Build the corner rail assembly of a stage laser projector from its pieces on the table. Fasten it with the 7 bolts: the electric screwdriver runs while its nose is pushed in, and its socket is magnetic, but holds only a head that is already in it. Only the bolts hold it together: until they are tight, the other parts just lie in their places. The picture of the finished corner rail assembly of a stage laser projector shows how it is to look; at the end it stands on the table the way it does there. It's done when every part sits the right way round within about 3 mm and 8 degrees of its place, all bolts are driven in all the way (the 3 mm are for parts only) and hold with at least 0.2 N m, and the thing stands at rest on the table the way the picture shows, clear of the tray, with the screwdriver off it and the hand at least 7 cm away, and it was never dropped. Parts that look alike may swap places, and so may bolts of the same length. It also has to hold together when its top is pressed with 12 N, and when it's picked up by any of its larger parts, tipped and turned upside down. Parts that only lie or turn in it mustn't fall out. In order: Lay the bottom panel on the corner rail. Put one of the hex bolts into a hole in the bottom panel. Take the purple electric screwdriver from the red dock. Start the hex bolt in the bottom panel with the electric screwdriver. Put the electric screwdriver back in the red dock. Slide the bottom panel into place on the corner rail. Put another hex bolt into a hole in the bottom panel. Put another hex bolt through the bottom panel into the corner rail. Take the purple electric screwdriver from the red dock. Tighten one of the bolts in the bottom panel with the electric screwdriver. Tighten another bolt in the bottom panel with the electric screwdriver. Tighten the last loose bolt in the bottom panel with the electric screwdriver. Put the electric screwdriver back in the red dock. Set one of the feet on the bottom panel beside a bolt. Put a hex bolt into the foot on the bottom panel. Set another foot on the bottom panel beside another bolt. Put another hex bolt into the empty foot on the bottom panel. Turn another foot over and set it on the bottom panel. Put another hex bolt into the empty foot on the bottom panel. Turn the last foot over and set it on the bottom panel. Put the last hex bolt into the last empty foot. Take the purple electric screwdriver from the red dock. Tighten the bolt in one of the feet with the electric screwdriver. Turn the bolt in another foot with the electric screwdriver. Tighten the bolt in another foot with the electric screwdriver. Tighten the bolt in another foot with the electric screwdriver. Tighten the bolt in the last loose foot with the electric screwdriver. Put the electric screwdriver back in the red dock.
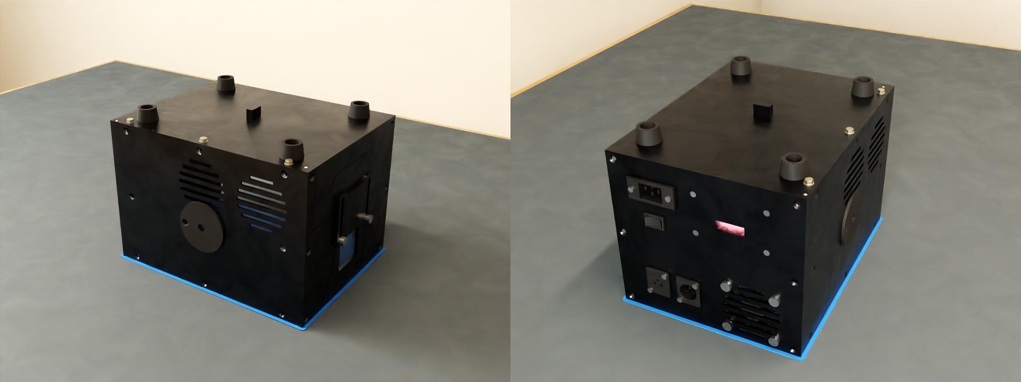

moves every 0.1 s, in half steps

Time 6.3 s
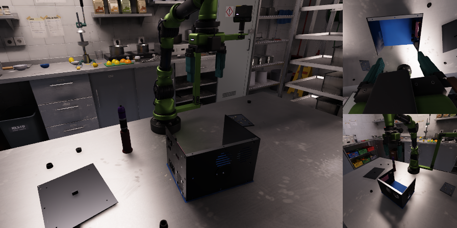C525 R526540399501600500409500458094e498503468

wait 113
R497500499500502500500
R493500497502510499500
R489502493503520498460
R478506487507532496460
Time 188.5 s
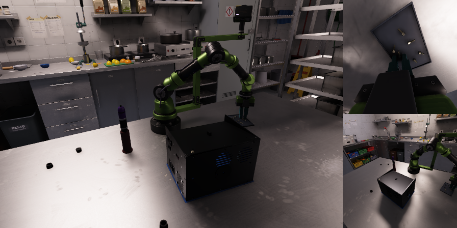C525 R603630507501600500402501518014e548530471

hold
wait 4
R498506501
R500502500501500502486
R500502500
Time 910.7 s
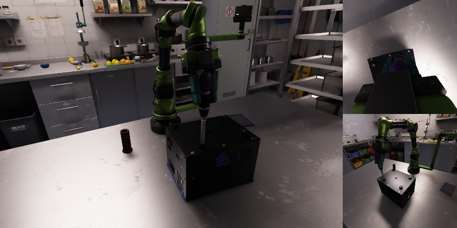C525 R522549371510591460403499474035e495503469

hold
hold
hold
hold
hold
hold
hold
hold
hold
hold
hold
hold
hold
hold
hold
hold
hold
R500502500
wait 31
R500500500
hold
R500498500
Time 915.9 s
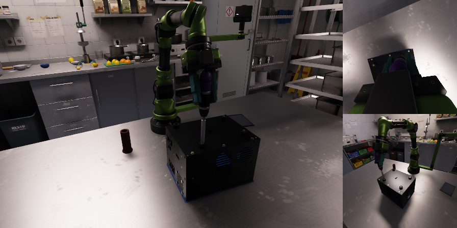C525 R522549371510591460403499474035e496503469

R500496500
R502492499
R503486501500498500500
R502486503500494500500
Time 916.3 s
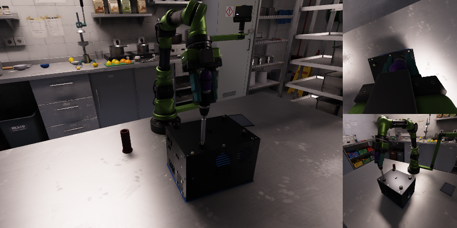C525 R522548371510591461403499474035e496503468

R501486506500486500500
R503488510500480500500
R507490512503474501500
R509494515503468501500
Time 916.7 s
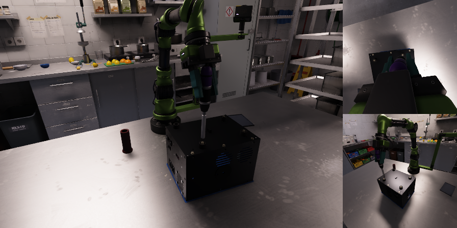C525 R523545373515592463408499460035e495503469

R508496516500464500500
R509496515499464498500
R508496514499468498500
R506498510499472498500
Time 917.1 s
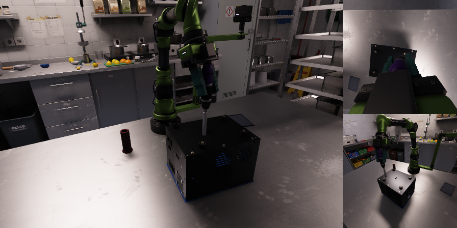C525 R525545377524592468421500439035e494503470

R504500507497478499500
R505500504497486499500
R504498502500492500500
hold
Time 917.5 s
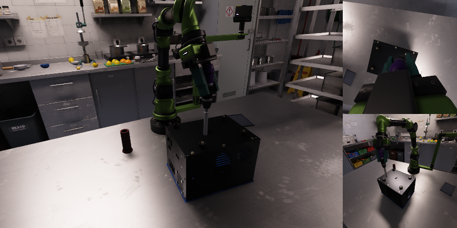C525 R526545378529591470429499430035e493502470

hold
hold
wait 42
R499500498
R497500495
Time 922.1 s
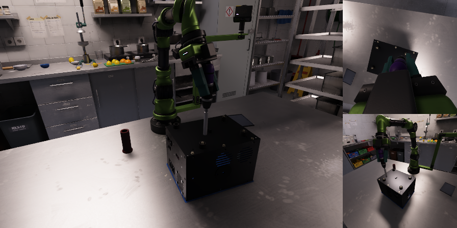C525 R526545377528591471429499429035e493503470

R493502488
R489504481
R489506478
R490508480
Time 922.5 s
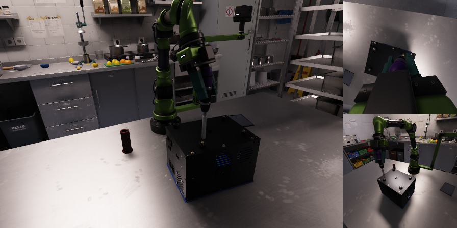C525 R524546373529591471429499429035e493504466

R493508488
R497508495
R499506498
hold
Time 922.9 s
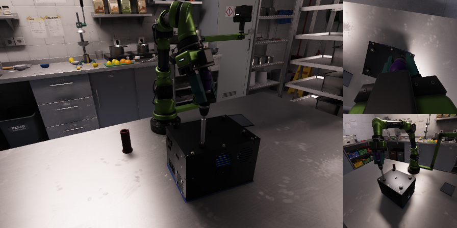C525 R523548372528591470429499429035e493504465

R500500500
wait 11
R500500500
R500502500
hold
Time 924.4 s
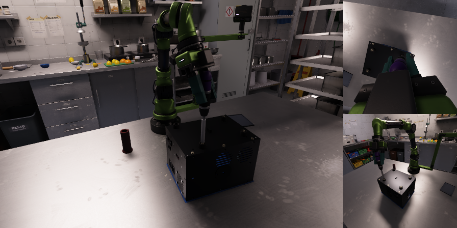C525 R523548372528591470429499429035e493504465

R501502502
hold
R500502500
hold
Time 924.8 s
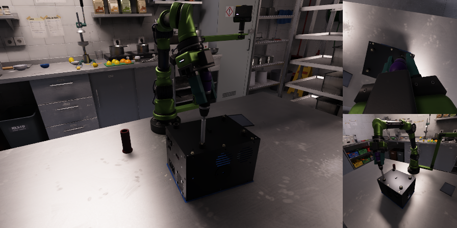C525 R523549372528591470429499429035e493504465

hold
hold
hold
hold
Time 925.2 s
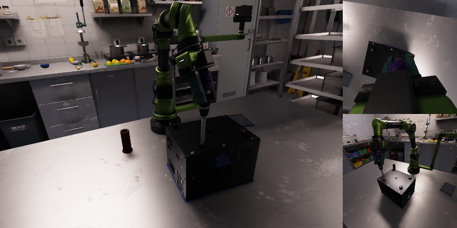C525 R523549372528591471429499429035e493504465

hold
hold
hold
hold
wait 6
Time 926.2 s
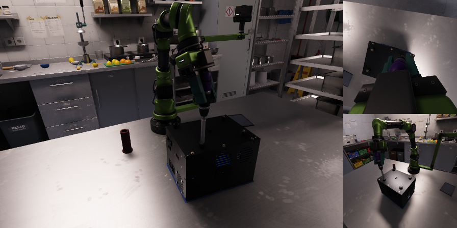C525 R523549372528591471429499429035e493504465

hold
hold
hold
hold
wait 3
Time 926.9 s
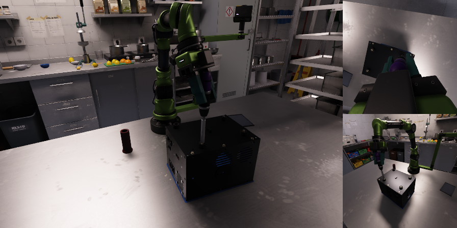C525 R523549372528591471429499429035e493504465

hold
hold
hold
hold
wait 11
